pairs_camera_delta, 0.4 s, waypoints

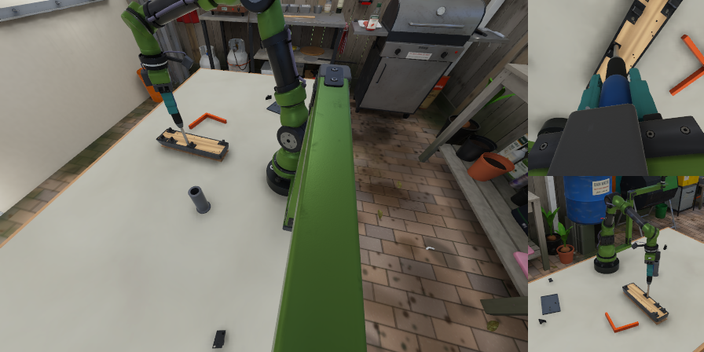R -312 -235 596, -5 63 78, -39 -73 56, 35. Camera 540, 0 -62 -78

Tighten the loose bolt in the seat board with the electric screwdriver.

position x=+1 y=+1 z=+1 rotation rx=-0.1 ry=+0.0 rz=+0.0 grip=-35
